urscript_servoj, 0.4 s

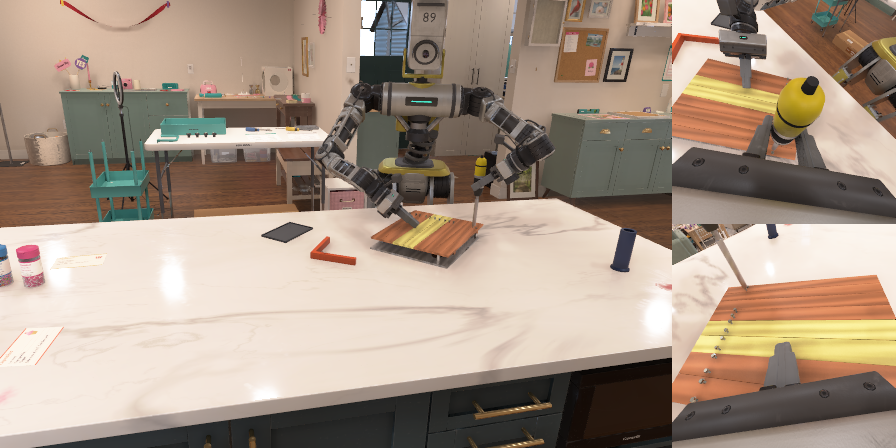R joints 45 22 -49 68 -88 57 -63, 545 -19 54, 16 80 -58, 98 -19 0, 0. L joints 67 31 -52 53 -71 103 87, 513 164 177, -33 -69 -64, -90 43 -1, 31. Torso joints 386. Base. Camera 1980 -114 559, -94 -10 -34, -11 99 2
servoj([0.7863, 0.3871, -0.8635, 1.1883, -1.5444, 0.9934, -1.0958]) # right
rq_move(255) # right
servoj([1.1681, 0.5342, -0.9155, 0.9211, -1.2319, 1.8004, 1.5229]) # left
rq_move(182) # left
set_torso([0.386])
set_base([0.000, 0.000, 0.0000])

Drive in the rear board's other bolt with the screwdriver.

servoj([0.7880, 0.3835, -0.8663, 1.1785, -1.5459, 0.9965, -1.0979]) # right
rq_move(254) # right
servoj([1.1618, 0.5228, -0.9230, 0.8983, -1.2419, 1.7931, 1.5025]) # left
rq_move(205) # left
set_base([0.000, 0.000, -0.0003])
